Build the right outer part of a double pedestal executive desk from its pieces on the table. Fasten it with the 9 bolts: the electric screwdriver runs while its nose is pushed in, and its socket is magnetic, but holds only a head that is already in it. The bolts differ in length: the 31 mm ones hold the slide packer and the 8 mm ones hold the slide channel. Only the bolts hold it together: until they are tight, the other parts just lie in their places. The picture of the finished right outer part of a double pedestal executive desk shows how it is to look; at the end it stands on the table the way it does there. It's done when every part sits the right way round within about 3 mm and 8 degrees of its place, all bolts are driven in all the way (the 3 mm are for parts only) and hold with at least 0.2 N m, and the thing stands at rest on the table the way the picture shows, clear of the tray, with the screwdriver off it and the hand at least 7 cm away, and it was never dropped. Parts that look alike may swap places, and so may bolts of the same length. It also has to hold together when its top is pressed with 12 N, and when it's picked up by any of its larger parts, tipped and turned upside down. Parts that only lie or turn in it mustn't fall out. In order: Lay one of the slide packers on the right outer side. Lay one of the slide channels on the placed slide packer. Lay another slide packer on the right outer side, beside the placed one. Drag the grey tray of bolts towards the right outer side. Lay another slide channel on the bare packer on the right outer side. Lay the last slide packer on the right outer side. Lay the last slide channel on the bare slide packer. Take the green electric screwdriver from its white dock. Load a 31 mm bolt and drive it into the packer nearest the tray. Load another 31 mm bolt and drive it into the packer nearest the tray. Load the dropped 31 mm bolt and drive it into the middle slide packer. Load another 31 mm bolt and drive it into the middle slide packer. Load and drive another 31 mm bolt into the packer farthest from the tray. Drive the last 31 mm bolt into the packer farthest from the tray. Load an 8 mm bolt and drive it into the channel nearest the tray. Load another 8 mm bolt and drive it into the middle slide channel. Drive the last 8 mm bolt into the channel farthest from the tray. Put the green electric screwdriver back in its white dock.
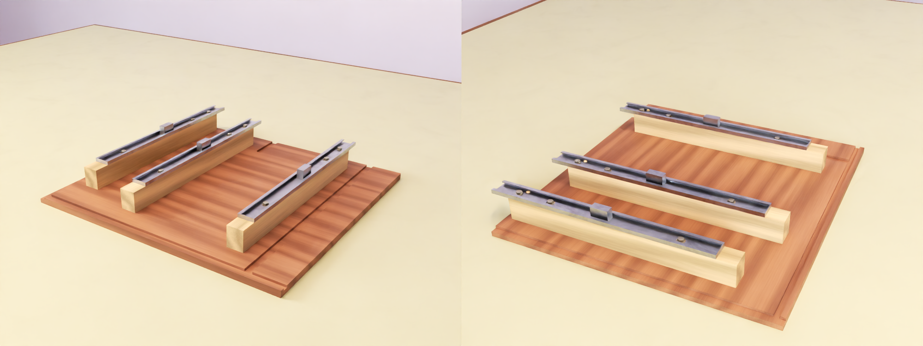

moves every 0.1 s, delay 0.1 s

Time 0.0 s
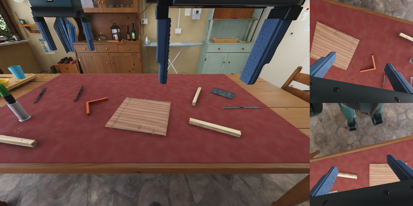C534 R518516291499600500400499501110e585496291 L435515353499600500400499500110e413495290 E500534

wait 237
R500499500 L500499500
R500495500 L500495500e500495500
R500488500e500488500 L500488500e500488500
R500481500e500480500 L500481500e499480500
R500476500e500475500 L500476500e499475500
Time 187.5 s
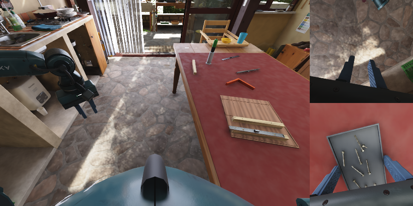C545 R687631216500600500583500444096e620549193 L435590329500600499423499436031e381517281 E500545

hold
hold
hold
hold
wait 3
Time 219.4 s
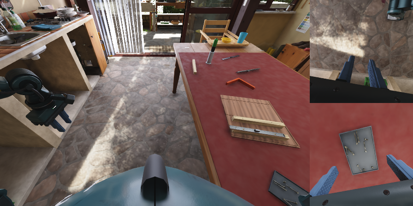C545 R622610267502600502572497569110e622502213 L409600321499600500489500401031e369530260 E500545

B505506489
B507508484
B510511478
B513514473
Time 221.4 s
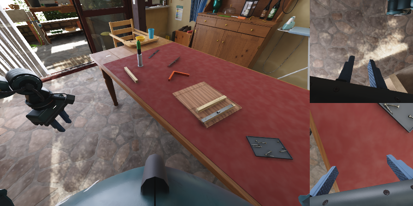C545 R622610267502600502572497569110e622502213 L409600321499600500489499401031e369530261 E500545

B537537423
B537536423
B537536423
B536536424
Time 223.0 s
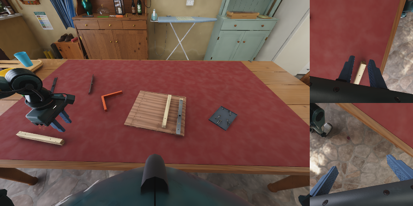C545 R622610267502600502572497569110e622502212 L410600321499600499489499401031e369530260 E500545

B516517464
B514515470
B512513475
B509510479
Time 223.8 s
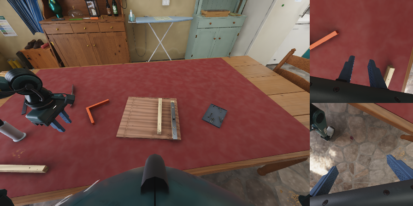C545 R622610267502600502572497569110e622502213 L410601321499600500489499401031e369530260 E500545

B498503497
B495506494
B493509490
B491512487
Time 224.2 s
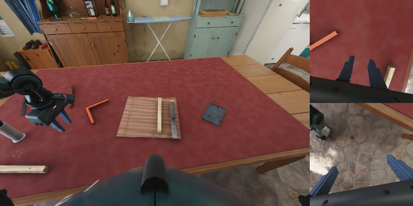C545 R622610267502600502572497569110e622502213 L409600321499600500489500401031e369530260 E500545

B489515484
B487517482
B486520479
B484522477
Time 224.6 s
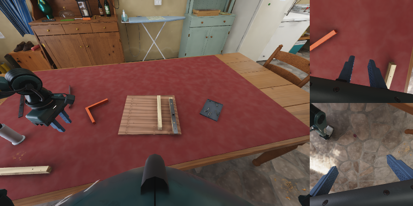C545 R622610267502600502572497569110e622502213 L409600321499600500489500401031e369530260 E500545

B482524474
B480526472
B479529469
B478531467
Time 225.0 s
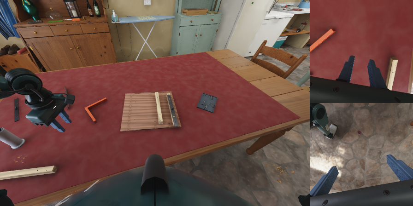C545 R622610267502600502572497569110e622502213 L409600321499600500489500401031e368530260 E500545

B476532465
B475534464
B474536463
B474537461
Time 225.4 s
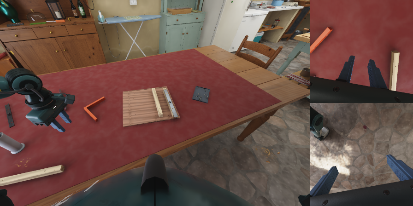C545 R622610267502600502572497569110e622502213 L409600321499600500489500401031e369530260 E500545

B473537460
B472538459
B471539458
B471540458
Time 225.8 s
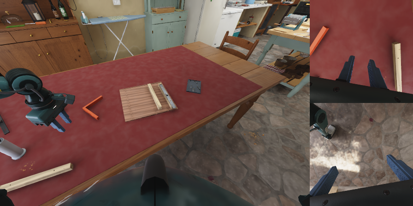C545 R622610267502600502572497569110e622502213 L409600321499600500489500401031e369530261 E500545

B471540458
B472540457
B472540457
B471540458
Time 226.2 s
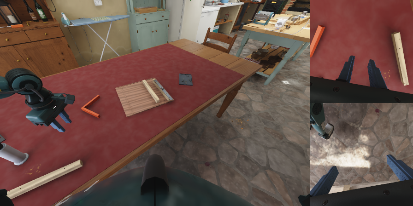C545 R622610267502600502572497569110e622502213 L409600321499600500489500401031e369530260 E500545

B471539459
B473538460
B474537461
B474536462
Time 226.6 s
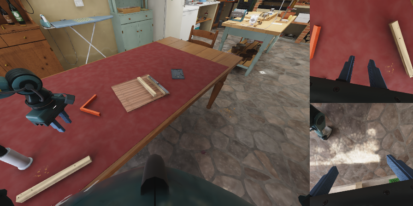C545 R622610267502600502572497569110e622502213 L409600321499600500489499401031e369530260 E500545

B475534463
B476532465
B477531467
B478529469
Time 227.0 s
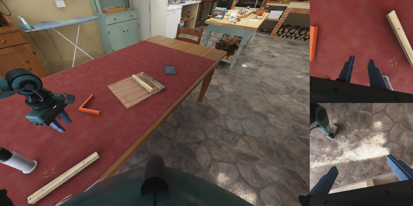C545 R622610267502600502572497569110e622502213 L409600321499600500489500401031e369530260 E500545

B480527471
B482525473
B483523476
B485520479
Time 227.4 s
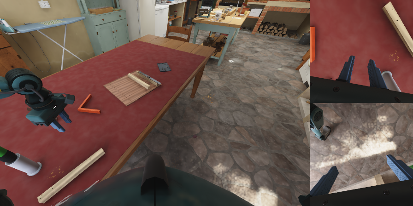C545 R622610267502600502572497569110e622502213 L410600321499600500489500401031e369530260 E500545

B487517481
B489515484
B491512487
B493509490
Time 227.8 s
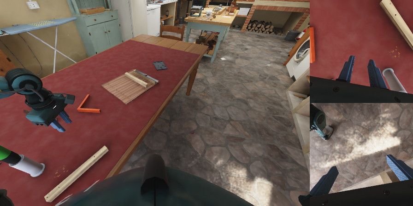C545 R622610267502600502572497569110e622502213 L410600321499600500489500401031e369530261 E500545

B495507492
B497504495
hold
hold
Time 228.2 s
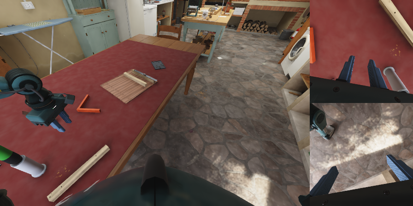C545 R622610267502600502572497569110e622502213 L410600321500600500489500401031e369530260 E500545

hold
hold
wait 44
L499499500
L495497499
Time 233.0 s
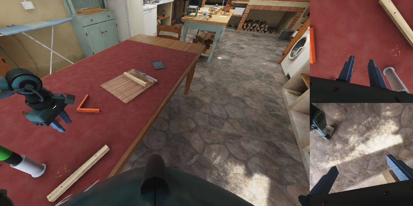C545 R622610267502600502572497569110e622502213 L409600321499600500489500401031e369530260 E500545

L489494497
L482491495
L474488493500500500505
L467486490
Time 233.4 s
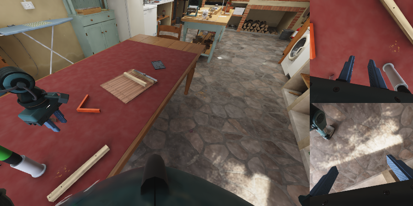C545 R622610267502600502572497569110e622502213 L403597320500600500489500401032e367532253 E500545

L461487488
L458490488
L456492488
L455494488
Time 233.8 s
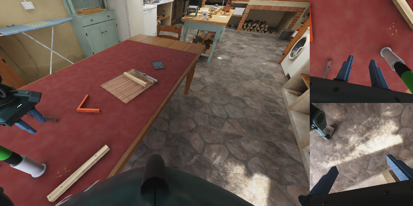C545 R622610267502600502572497569110e622502213 L386592315500600500489500401036e365537241 E500545

L455497488500500501503
L455499488
L455501488500500500495
L455502488e501508491
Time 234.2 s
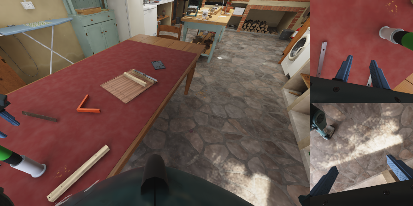C545 R622610267502600502572497569110e622502213 L366591309500600500489500401039e365541234 E500545

L455504488
L456506488
L456508488500499501500
L457510488
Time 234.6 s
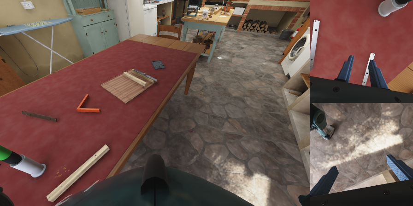C545 R622610267502600502572497569110e622502212 L346592304500600500489500401034e365542232 E500545

L458513489
L459517489
L462521490
L465525491
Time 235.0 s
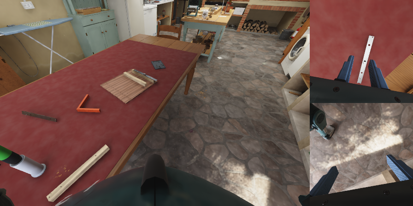C545 R622610267502600502572497569110e622502212 L327599299500600500490500401034e365540235 E500545

L470529492
L477531494
L483529497
L490524498
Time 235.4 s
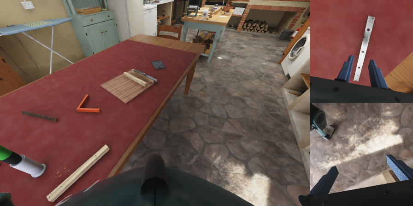C545 R622610267502600502572497569110e622502212 L315612295500600500490500401034e365538244 E500545

L495517499
L498511500
L500506500
hold
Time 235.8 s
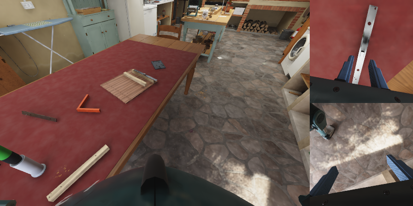C545 R622610267502600502572497569110e622502212 L313619295500600500490500401034e365539248 E500545

hold
hold
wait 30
L500502500
L500505500
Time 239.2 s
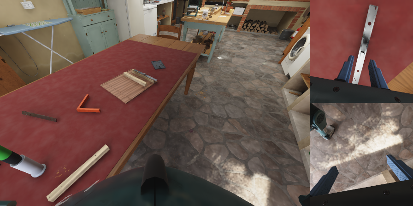C545 R622610267502600502572497569110e622502212 L313619295500600500490500401034e365539248 E500545

L500509500499499500500
L500512500
L500513499
L499513499e501507505
